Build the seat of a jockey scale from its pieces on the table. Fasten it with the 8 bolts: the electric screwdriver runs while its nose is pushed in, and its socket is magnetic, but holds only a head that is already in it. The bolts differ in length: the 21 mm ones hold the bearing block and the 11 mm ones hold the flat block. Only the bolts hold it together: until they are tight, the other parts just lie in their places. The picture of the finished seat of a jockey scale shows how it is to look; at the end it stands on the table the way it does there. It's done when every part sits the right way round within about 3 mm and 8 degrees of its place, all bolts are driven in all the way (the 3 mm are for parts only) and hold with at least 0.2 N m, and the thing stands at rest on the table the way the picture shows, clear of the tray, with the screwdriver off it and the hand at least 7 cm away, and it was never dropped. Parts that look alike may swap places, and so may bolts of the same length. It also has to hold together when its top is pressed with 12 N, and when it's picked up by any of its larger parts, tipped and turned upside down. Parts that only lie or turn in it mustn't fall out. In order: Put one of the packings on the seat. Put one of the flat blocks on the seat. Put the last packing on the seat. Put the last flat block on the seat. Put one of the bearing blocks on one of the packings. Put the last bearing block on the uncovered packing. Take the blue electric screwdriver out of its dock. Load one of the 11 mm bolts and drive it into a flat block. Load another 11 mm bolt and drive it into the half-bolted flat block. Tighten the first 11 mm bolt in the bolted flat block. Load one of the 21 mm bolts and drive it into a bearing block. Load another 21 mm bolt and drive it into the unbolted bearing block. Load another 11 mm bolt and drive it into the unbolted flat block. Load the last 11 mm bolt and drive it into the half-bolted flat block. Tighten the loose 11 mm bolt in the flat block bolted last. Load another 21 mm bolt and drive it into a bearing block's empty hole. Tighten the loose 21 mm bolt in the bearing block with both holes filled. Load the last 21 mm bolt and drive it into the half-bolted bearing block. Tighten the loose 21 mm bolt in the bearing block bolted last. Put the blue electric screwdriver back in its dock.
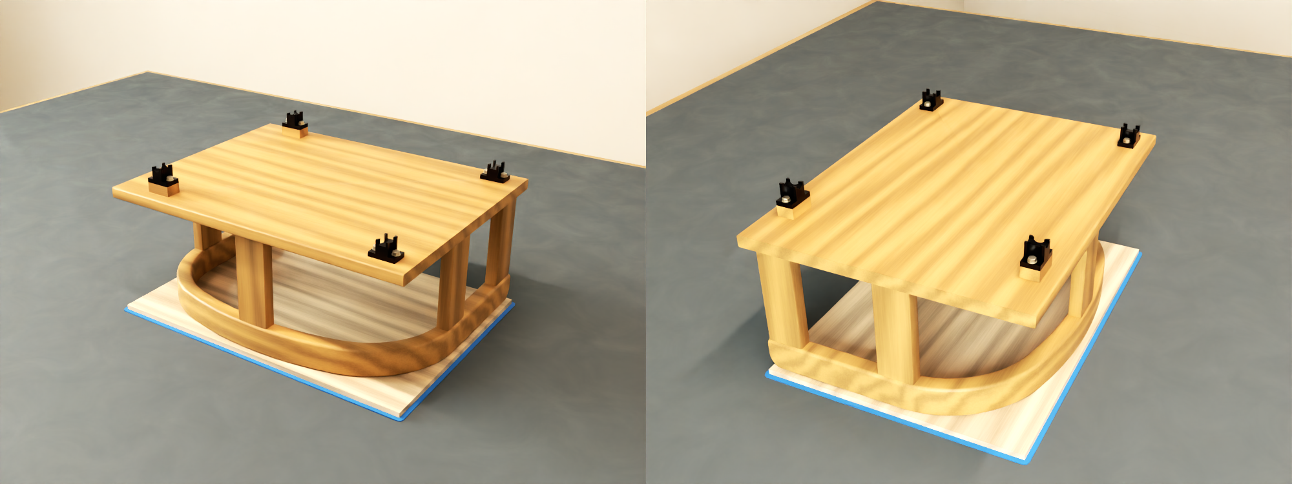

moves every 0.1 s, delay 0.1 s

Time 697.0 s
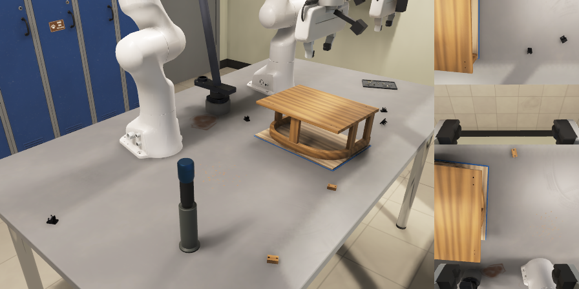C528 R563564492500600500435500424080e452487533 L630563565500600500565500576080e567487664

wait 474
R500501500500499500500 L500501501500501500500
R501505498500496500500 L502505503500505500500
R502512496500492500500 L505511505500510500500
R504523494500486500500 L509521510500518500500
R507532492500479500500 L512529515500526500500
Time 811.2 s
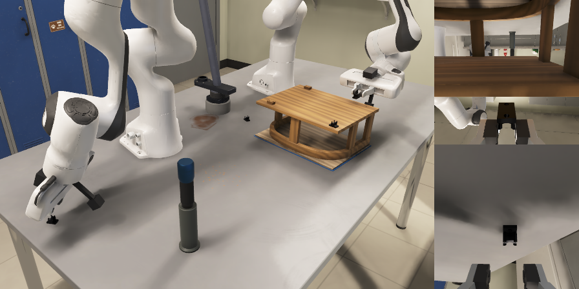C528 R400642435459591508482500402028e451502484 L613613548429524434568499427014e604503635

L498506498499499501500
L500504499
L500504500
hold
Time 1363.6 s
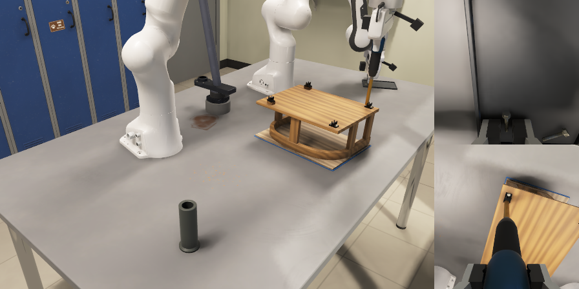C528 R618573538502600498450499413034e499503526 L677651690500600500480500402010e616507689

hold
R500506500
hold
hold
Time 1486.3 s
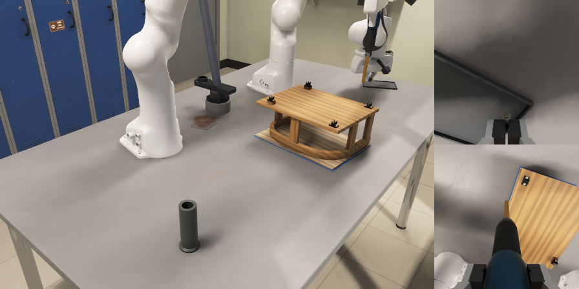C528 R617558552502600498450500413034e498502529 L672645677496600497405496470002e613501667

L482486457491512511500
L479488454489513511500
L479489452488513511500
L479489452487513511500
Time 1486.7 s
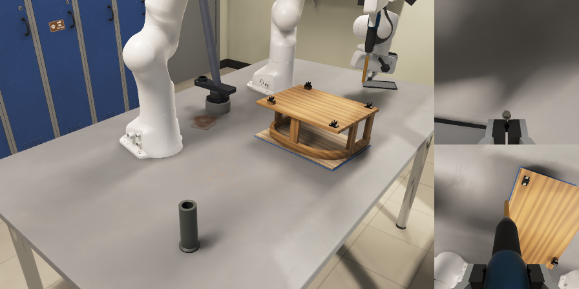C528 R617558552502600498450500413034e498502529 L664640659480597487403479488002e606496665

L480488453486513511500
L480488453486513510500
L480488452486513510500
L479488452485512510500
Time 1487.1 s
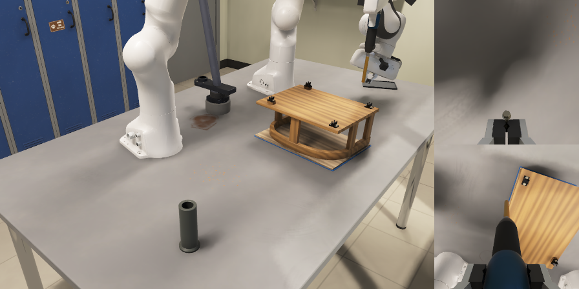C528 R617558552503600498450500413034e498502529 L655635640463589475407465512002e603495662

L479488452484511509500
L480488452483511508500
L480488451483511508500
L480487451483510508500e509505496
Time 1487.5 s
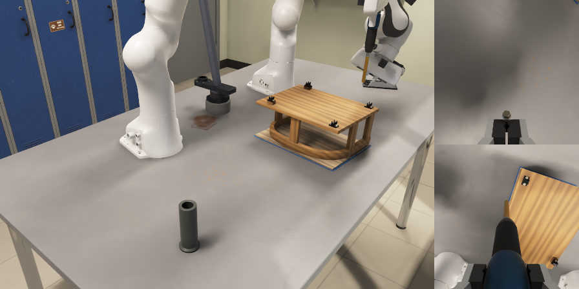C528 R617558552503600498450500413034e498502529 L646630620447577465416459536002e603495659

L479487452482509508500
L480488453481508508500
L480488452481508507500
L480488451481507507500
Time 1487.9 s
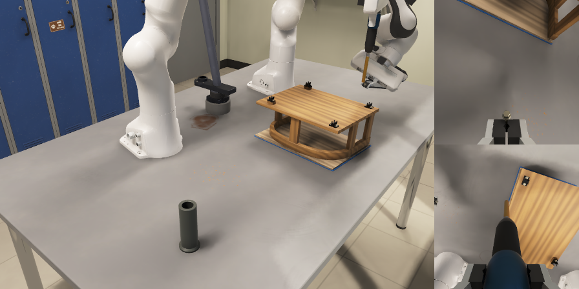C528 R617558552503600498450500413034e498502529 L637625600434561456427462557002e606497657

L481488451481507507500
L481488452481506507500
L480487452480505506500
L480487453480504506500
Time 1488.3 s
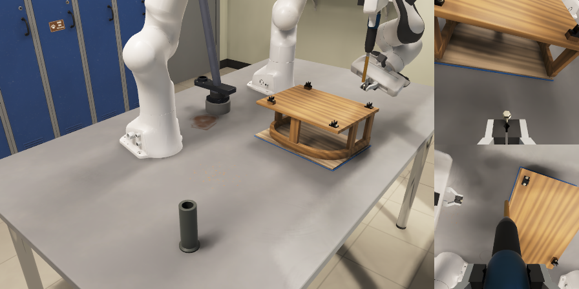C528 R617558552503600498450500413034e498502529 L629619580424542450437473573002e612501653

L480488453480504506500
L481489455480503505500
L483490459482502505500
L487491466485500504500e517516495
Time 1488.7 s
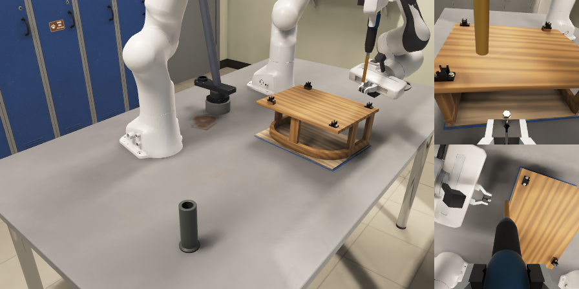C528 R617558552503600498450500413034e498502529 L621614561419521446443491582002e619507649

L491494476490500503500
L495496486494499502500
hold
L500500498
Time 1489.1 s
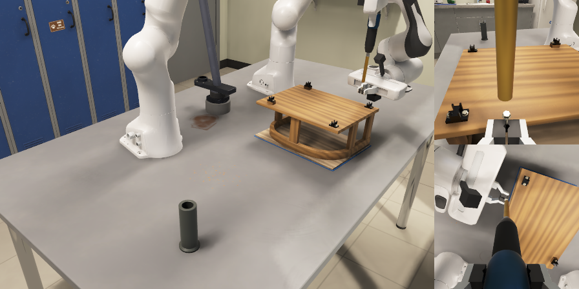C528 R617558552503600498450500413034e498502529 L617612552418511444444500583002e624512647

hold
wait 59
R500500500
R500503499
R500506499
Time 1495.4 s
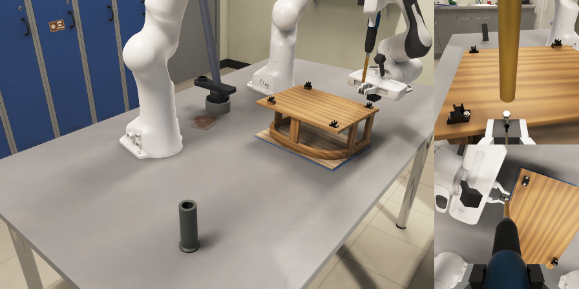C528 R617558552503600498450500413034e498502529 L617612552418510444443500582002e624513647

R501507499
R501506500
R500504500
R500502500
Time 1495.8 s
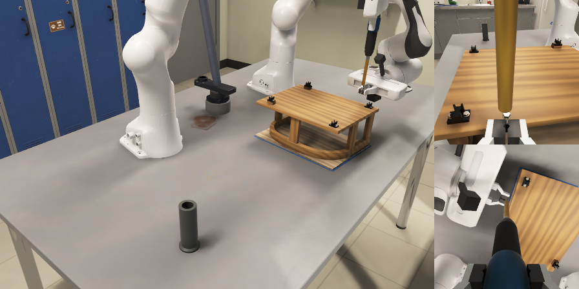C528 R618561552502600498450500413034e499502529 L617612552418510444443500582002e624513647

R500501500
R500502500
R500502500
R500501500
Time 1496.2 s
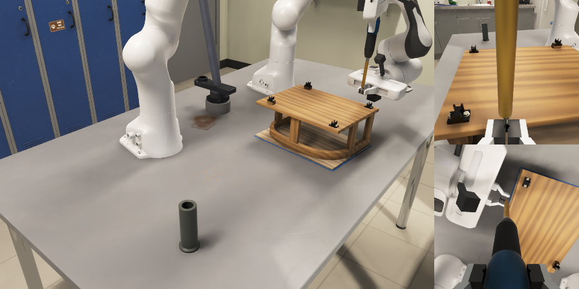C528 R618562552503600498450500413034e499502529 L617612552418510444443500582002e624513647

R498501501
hold
R499501499
hold
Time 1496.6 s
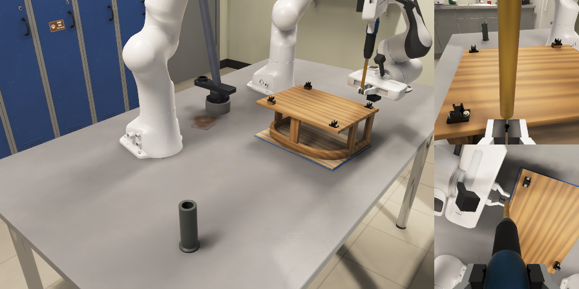C528 R617562552503600498450500413034e498502529 L617612552418511444443500582002e624513647

R499501499
R499501501
R501501500
R502501500
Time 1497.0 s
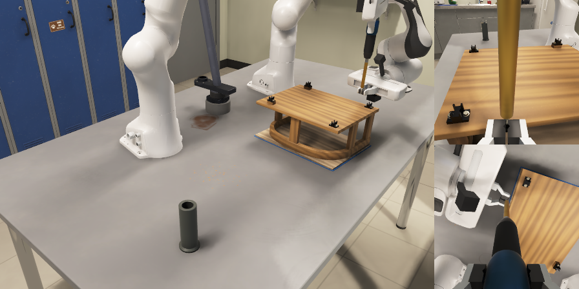C528 R617562552503600499450500413034e498502529 L617612552418511444443500582002e624513647

R501501501
R500501502
hold
hold
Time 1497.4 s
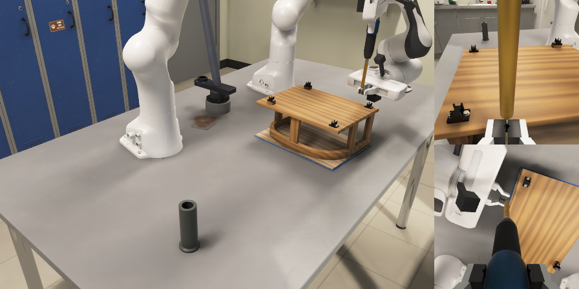C528 R617563552502600498450499413034e499502529 L617612552418511444443500582002e624513647

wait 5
R500501500
R500502499
R500504499
R500506499
R501507500 L500498500499501501500
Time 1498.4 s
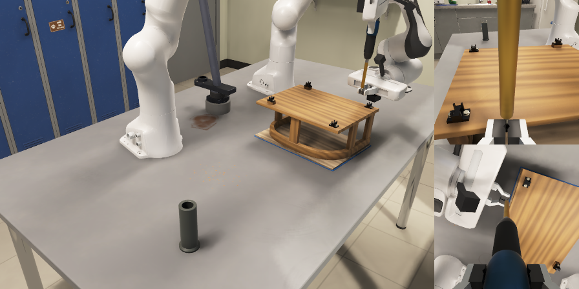C528 R617563552502600498450500413034e499502529 L617612552418511444443500582002e624513647

R501507500
L500498499498500502500
R500505499 L500498499497499504500
L500499500497499504500
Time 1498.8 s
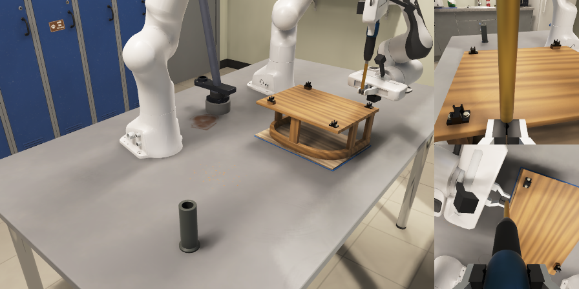C528 R618564552502600498450500413034e499503529 L617612552417508444444500583001e625513647

L500499500497500504500
L499498499497500504500
R500503500 L500498500498500503500
R500501500
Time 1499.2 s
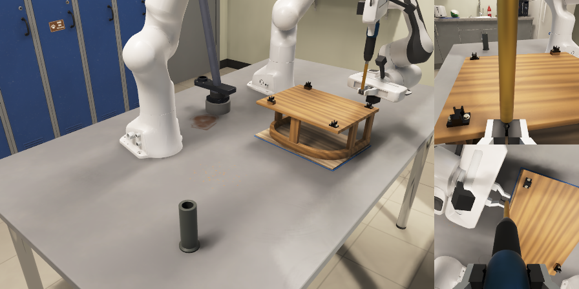C528 R618564552503600498450500413034e499503529 L617612552417501444444500583002e627516647

R500500499
R500499499
R500499499
hold
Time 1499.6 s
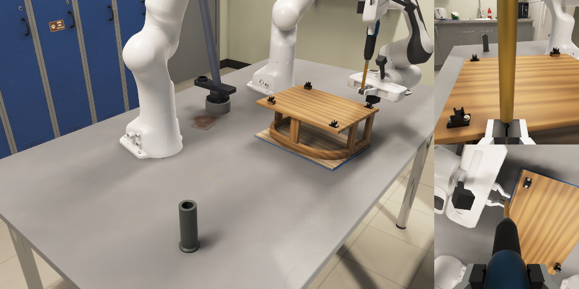C528 R618563552503600499450500413034e499502529 L617612552417500444444500583002e628517647

hold
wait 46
L500500500500500500515
L500500500500500500512
hold
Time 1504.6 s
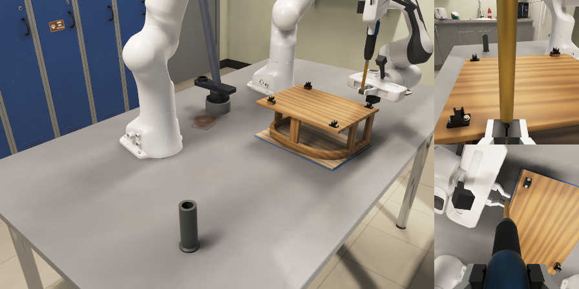C528 R618563552503600499450500413034e499502529 L617612552417501444444500583002e628517647

hold
R500497501
L501501501
R498496501 L503501502
